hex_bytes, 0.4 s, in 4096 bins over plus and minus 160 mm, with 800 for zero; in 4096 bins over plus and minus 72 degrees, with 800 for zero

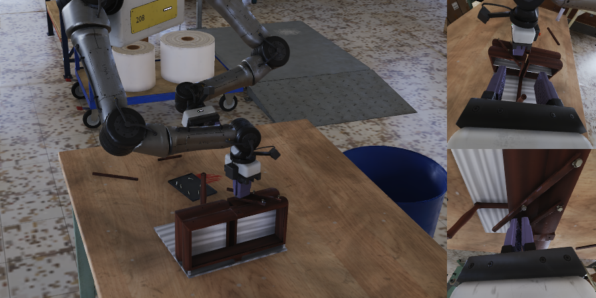R 73 992 1648, 0 100 0, 62 0 -79, 6. L -14 902 1789, 45 36 -82, -88 0 -48, 54. Base. Camera 1174, 1 46 89, 100 -2 0

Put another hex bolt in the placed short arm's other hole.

8008008007FE804800C6A8008008008008008006C9800800800
